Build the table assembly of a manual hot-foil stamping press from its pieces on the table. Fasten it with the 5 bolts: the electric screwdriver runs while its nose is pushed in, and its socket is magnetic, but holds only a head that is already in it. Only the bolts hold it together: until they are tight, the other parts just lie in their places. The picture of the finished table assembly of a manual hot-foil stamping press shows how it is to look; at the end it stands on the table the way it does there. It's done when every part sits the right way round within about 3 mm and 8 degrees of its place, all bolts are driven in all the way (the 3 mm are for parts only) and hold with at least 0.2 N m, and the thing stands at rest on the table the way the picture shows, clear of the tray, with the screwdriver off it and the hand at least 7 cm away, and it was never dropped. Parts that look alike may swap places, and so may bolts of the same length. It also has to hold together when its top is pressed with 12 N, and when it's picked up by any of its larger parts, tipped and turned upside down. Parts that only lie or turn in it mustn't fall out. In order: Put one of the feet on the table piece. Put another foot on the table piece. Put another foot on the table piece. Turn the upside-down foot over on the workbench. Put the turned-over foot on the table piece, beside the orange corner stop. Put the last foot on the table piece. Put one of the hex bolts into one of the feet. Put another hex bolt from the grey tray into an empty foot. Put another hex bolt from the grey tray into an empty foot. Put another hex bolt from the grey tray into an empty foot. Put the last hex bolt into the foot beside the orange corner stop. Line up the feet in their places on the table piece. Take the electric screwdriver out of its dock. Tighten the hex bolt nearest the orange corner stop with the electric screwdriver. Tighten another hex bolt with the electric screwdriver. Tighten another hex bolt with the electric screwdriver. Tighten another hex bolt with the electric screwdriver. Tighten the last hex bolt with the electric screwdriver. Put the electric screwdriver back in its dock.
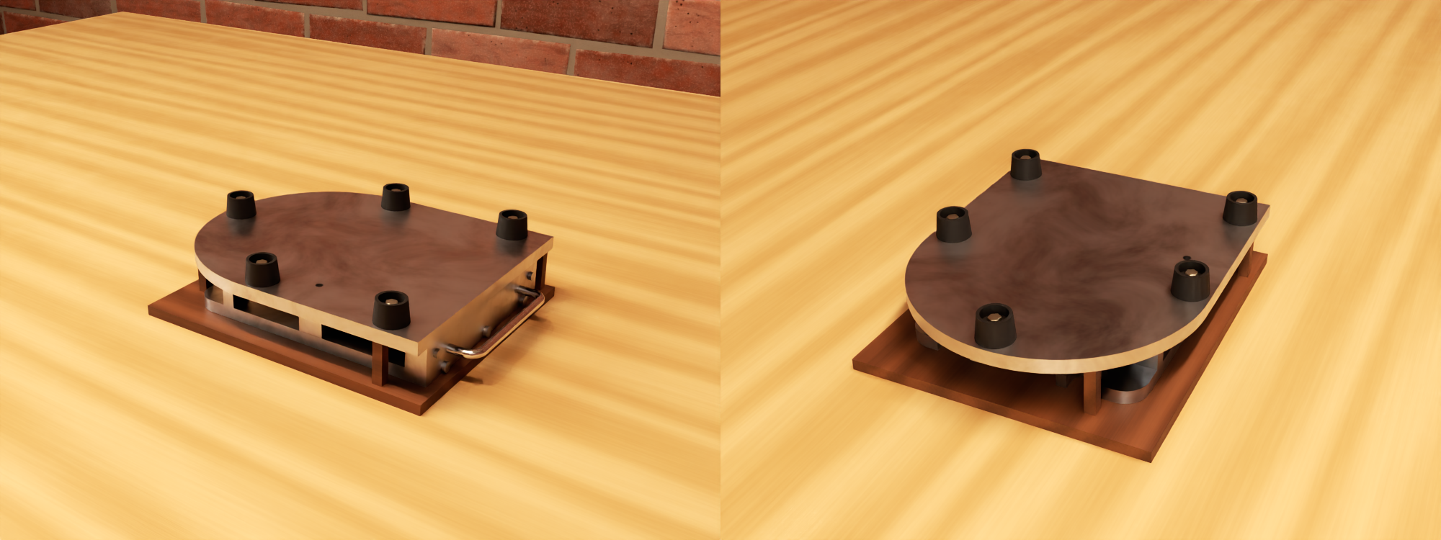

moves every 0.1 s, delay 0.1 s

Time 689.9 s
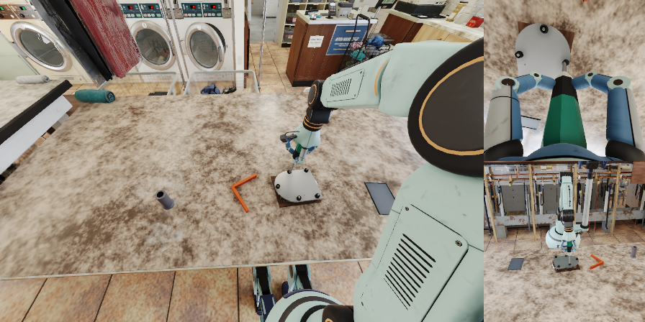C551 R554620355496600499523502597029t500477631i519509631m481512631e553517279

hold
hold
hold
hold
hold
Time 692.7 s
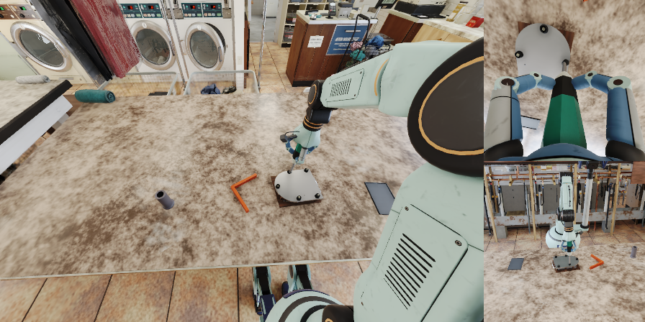C551 R554620355496600499523502597029t500477631i519509631m481512631e553517279

hold
hold
hold
hold
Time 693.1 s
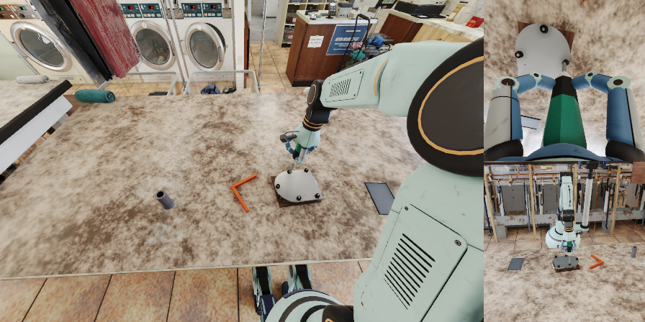C551 R554620355496600499523502597029t500477631i519509631m480512631e553517279

hold
hold
R499514500
R499505500
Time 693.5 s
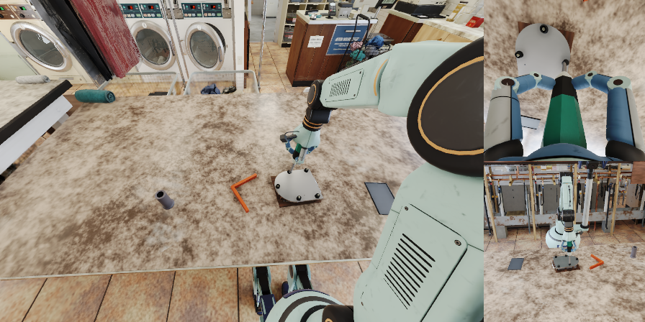C551 R554620355496600499523502597029t500477631i519509631m481512631e553517279

R499496500
R499494499
R499495499
Ri474487478
